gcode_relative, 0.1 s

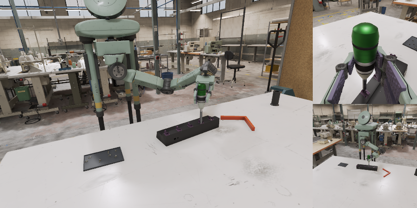R 748 259 179, 66 -66 -36, -71 -71 0, 37. Base. Camera 1355 -198 429, -87 35 -34, 39 92 -6

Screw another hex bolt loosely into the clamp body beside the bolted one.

G91 G1 X3.1 Y-5.7 Z-1.0 A2.7 B1.4 C0.0 S20.3
